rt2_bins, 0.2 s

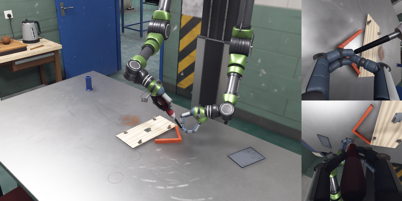R 479 88 197, -41 34 -85, -11 -94 -33, 19, tips 0 -18 144, 12 19 146, -12 18 146. L 412 136 63, 56 -47 -69, 3 -81 58, 0, tips 0 4 129, 12 -4 131, -12 -4 130. Base. Camera 1408 800 836, -67 -59 -46, -67 75 2

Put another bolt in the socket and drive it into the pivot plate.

0 127 128 127 128 128 128 247 128 128 128 128 128 128 128 128 128 128 128 128 128 128 128 255 128 124 126 128 130 127 128 131 127 128 128 128
